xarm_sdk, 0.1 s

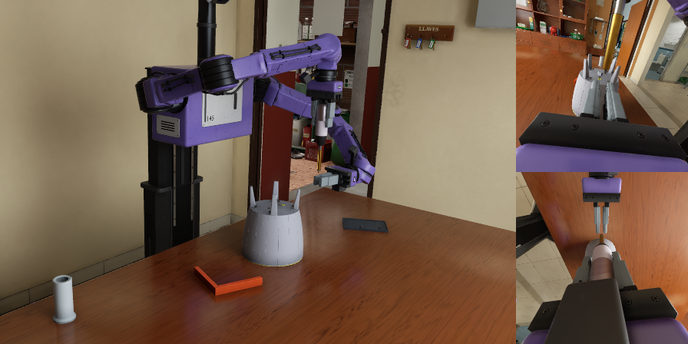R 499 29 373, 0 -1 -100, 100 2 0, 35. L 501 39 190, -17 -99 0, -99 17 1, 12. Base. Camera 1288 -1297 619, -59 77 -26, 79 62 4
right.set_servo_cartesian([499.1, 29.2, 372.6, 179.8, 0.4, 91.2])
right.set_gripper_position(320)
left.set_servo_cartesian([500.7, 39.5, 189.6, 68.5, -89.6, 11.6])
left.set_gripper_position(105)
base.move(0.0, 0.0, 0.0)

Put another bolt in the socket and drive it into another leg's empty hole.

right.set_servo_cartesian([502.6, -11.5, 382.4, 179.7, 0.4, 91.2])
right.set_gripper_position(225)
left.set_servo_cartesian([497.2, 22.8, 186.6, 176.9, -84.7, -96.7])
